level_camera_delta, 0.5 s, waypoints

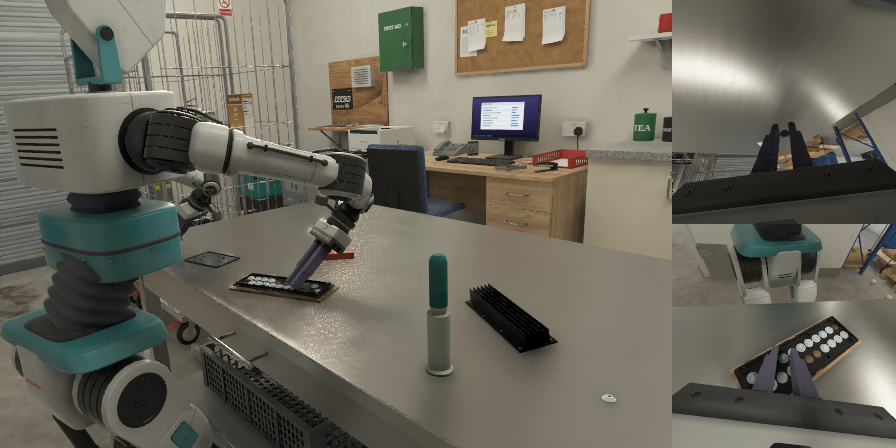R -127 441 1190, -65 70 -28, -39 0 92, 22. L -574 446 1672, -63 74 24, -35 0 -94, 18. Base. Camera 472, -1 25 97, 100 6 0

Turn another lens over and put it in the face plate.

R500500500 L500503499500500500495 B500500500
